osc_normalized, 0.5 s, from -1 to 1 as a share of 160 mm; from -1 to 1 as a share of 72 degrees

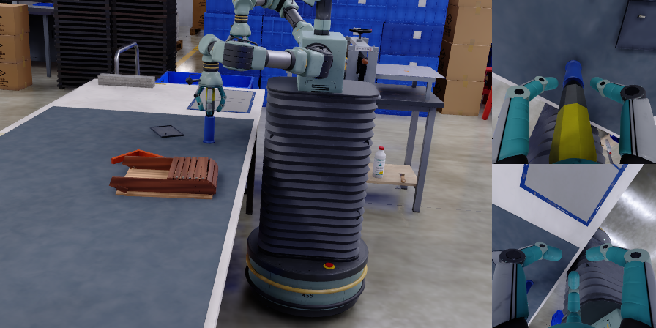R 369 -290 269, 1 0 -100, -100 1 -1, 40, tips 0 -28 132, 24 14 133, -24 14 132. L 437 202 131, 0 0 -100, 91 -43 0, 57, tips 0 37 146, 31 -18 146, -32 -18 146. Base. Camera 177 2300 652, 5 -94 -33, -100 -7 5

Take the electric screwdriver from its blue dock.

[-0.001, -0.002, 0.000, 0.000, 0.000, 0.000, 0.44, 0.000, 0.000, 0.000, 0.000, 0.000, 0.000, 0.000, 0.000, 0.000, 0.000, 0.000, 0.000, 0.000, 0.000, 0.000, 0.57, 0.000, -0.092, -0.015, -0.097, 0.058, -0.024, 0.089, 0.053, -0.021, 0.000, 0.000, 0.000]
